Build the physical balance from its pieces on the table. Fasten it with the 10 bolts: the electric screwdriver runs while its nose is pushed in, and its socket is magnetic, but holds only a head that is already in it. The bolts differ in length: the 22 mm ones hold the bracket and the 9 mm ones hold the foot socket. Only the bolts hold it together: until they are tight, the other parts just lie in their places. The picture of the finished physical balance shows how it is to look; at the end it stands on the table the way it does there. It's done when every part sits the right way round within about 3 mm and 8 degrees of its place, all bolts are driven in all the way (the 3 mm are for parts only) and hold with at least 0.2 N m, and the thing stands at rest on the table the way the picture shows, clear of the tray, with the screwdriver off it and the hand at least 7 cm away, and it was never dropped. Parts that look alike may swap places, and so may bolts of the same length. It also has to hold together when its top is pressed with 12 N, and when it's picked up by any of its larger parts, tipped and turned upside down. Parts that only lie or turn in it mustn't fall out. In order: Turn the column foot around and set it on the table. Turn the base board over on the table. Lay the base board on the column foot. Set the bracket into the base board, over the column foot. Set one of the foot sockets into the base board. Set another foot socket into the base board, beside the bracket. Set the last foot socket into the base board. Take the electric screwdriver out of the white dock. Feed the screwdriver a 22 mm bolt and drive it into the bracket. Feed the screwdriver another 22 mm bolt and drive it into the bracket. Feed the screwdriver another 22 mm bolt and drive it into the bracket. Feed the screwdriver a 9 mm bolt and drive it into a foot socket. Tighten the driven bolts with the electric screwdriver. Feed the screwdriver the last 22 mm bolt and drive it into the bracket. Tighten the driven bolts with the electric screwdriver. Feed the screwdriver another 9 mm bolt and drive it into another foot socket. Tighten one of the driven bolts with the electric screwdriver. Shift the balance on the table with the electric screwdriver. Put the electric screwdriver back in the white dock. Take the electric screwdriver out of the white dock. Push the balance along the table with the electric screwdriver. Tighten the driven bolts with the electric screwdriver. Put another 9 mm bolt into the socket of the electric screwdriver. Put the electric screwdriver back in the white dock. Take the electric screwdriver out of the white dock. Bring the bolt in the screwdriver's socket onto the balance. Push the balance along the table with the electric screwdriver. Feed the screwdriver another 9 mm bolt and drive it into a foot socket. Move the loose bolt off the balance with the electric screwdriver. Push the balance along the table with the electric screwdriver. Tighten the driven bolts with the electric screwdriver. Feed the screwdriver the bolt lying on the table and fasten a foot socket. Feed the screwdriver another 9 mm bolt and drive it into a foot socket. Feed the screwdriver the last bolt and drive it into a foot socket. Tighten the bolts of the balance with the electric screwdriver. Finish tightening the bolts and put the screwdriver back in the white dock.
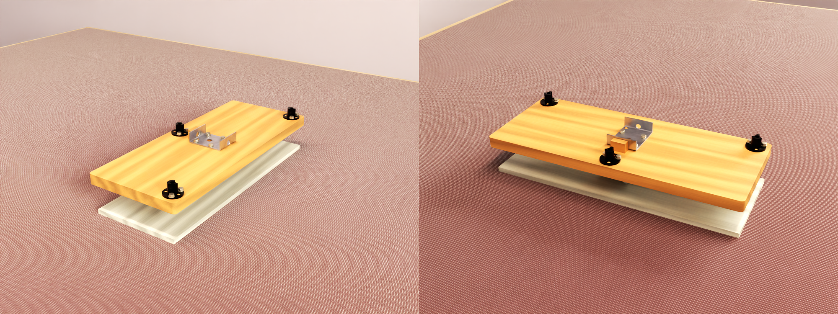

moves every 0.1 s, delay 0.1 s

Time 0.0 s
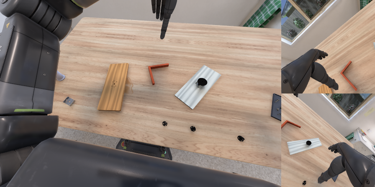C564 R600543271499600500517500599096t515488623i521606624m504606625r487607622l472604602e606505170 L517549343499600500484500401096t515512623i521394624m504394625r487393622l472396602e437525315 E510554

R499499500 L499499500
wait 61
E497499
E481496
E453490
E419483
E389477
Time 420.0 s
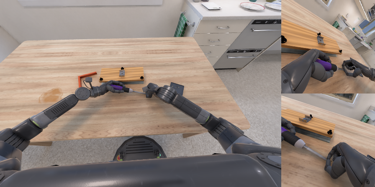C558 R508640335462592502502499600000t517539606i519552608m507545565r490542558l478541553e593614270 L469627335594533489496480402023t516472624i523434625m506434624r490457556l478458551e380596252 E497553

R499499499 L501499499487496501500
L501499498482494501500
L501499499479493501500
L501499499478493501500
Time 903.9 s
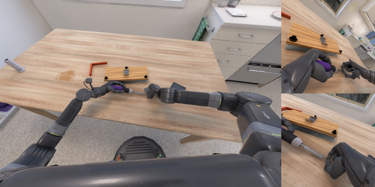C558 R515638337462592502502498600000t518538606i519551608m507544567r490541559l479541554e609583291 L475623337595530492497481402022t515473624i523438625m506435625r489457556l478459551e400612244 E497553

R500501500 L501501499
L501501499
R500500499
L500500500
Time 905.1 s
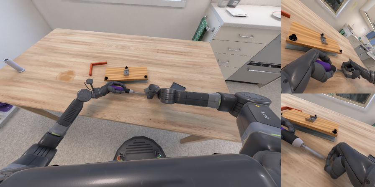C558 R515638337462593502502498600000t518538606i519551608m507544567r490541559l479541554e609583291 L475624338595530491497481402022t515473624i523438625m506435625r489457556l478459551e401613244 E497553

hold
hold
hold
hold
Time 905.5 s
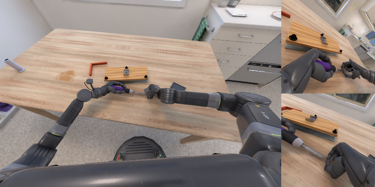C558 R515638337462593502502498600000t518538606i519551608m507544567r490541559l479541554e609583291 L475624338595530491497481402022t515473624i523438625m506435625r489457556l478459551e401613244 E497553

hold
hold
R499499499m500501499
R498500499r500501499e498498503
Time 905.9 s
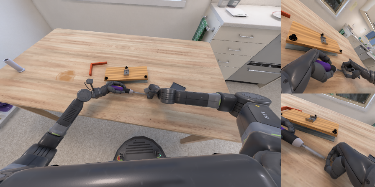C558 R515638337462593502502498600000t518538606i519551608m507544567r490541559l479541554e609583291 L475624338595530491497481402022t515473624i523438625m506435625r489457556l478459551e401613244 E497553

R497500499
R497499500l500500499
R497499500
hold
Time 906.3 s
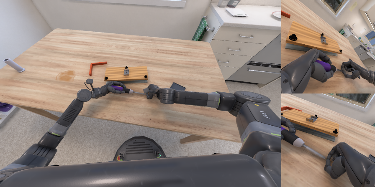C558 R514639337462592502502498600000t517538606i519551608m507545566r490542558l478541553e608583293 L475624338595530491497481402022t515473624i523438625m506435625r489457556l478459551e401613244 E497553

hold
R499498499
hold
R499497499
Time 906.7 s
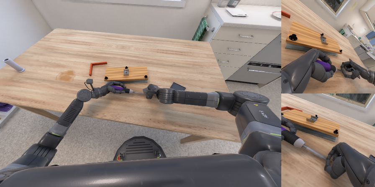C558 R514638337462593502502498600000t517538606i519551608m507545566r490542558l478541553e608583293 L475624338595530491497481402022t515473624i523438625m506435625r489457556l478459551e401613244 E497553

hold
Lt501476492
hold
R499499499
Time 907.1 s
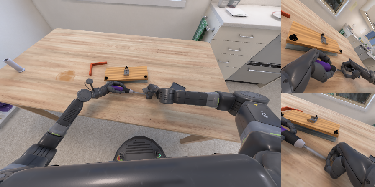C558 R513638337462593502502498600000t517539606i519551608m507545566r490542558l478541553e608583293 L475624338595530491497481402022t515473624i523438625m506435625r489457556l478459551e401613244 E497553

R499500500
Ri501496498
R499500499
R499500499
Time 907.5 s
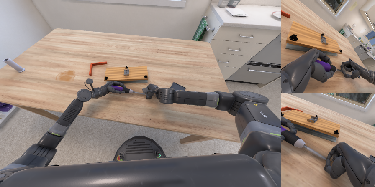C558 R513638337462592502502498600000t517539606i519551608m507545566r490542558l478541553e607583293 L475624338595530491497481402022t515473624i523439625m506435625r489457556l478459551e401613244 E497553

hold
hold
L501499499
hold
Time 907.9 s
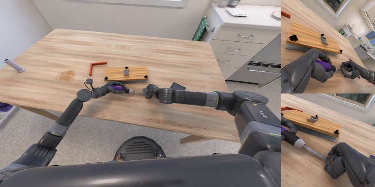C558 R513638337462593502502498600000t517539606i520551608m507545566r490542558l478541553e607583293 L475624338595530491497481402022t515473624i523439625m506435625r489457556l478459551e401613244 E497553

L501499499499499501500
R499499499 L501499499494498501500
L501500499489496501500
R499498499 L501500500483494501500
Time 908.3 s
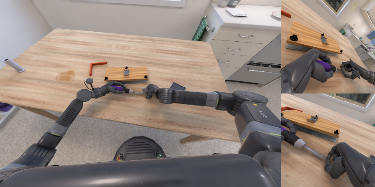C558 R513638337462592502502498600000t517539606i520551608m507545566r490542558l478541553e607583293 L475624337595530491499476403022t515473624i523438625m506435625r489457556l478459551e400612245 E497553

L501500500480493501500
R499498499 L501500500478493501500
R499498499 L501500499477493501500
R499497499 L501500499477493502500
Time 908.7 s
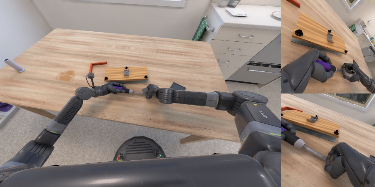C558 R513638337462593502502498600000t517539606i520551608m507545566r490542558l478541553e607583293 L475624338596528492506454412022t515473624i523439625m506435625r489457556l478459551e399610248 E497553

L501500499477493502500
L500500500478493501500
R500499499 L500500500478493501500
Rt501504498 L501500500478493502500
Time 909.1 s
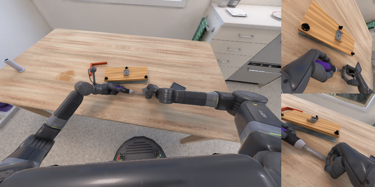C558 R513638337462592502502499600000t517539606i520551609m507545566r490542558l478541553e607583293 L475625338596526493515429432022t515473624i523439625m506435625r489457556l478459551e398608253 E497553

L501500500478493502500
L501500499480494502500i499509497
L501499499486496501500
Rt501503499 L501499499499500501500
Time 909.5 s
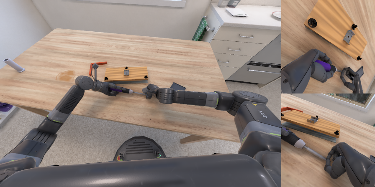C558 R513638337462592502502498600000t517539606i520551609m507545566r490542558l478541553e607583293 L475625338597525495521411460021t515474624i523439625m506435625r489457556l478459551e400606260 E497553

R499499500i501495497 L501498499511503501500
L501498499518506500500
R499498499 L501498499522507500500
Ri500496497 L501498499523507500500
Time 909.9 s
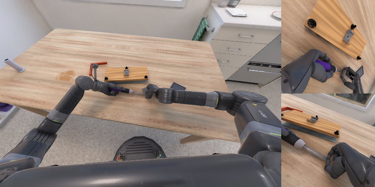C558 R513638337462593502502498600000t518538606i520551608m507545566r490542558l478541553e607583293 L475625338597525494519416450021t515473624i524439625m506435625r489457556l478459551e399607258 E497553

R498499499 L501498499523507500500
L501498499523507500500
R499500499 L501498498524507500500
L501498498524507500500
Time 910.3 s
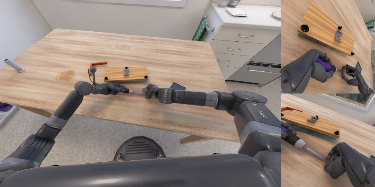C558 R512638337462593502502498600000t517538607i519551608m507545566r490542558l478541553e607584293 L475624338596527492512435425021t515473624i524439625m506435625r489457556l478459551e399609252 E497553

R500499499 L501498498523507500500
R499498499 L502499499523507500500
L502499499522506500500
R499497500 L501499499518505500500
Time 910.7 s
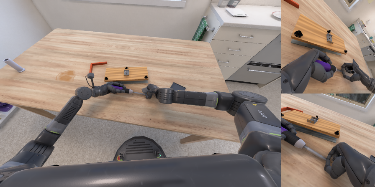C558 R513638337462593502502498600000t517538606i519551608m507545566r490542558l478541553e607584293 L475624338595529491503462407021t515473624i524439625m506435625r489457556l478459551e399611247 E497553

R499498500 L501499499513504500500
R499497500 L502499499507502500500
L502499499503500500500
R499498499
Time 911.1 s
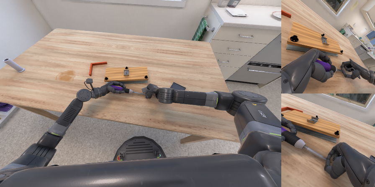C558 R513638337462593502502499600000t517538607i519551608m507545566r490542558l478541553e607584293 L475624338595530492497481402021t515473624i524439625m506435625r489457556l478459551e401613244 E497553

hold
hold
Ri501497498
R500499499t501502499r500499501l501500501
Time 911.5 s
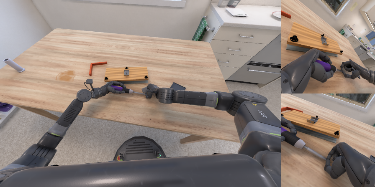C558 R513638337462593502502498600000t518538607i519551608m507545566r490542558l478541553e607584293 L475624337595530492498481402021t515473624i524439625m506435624r489457556l478459551e401613244 E497553

R502499499m500499501
R505499498m500499502r500499502l501499502
R507499498i500498498m500499503l500499502
R509499499t500501499r500500502
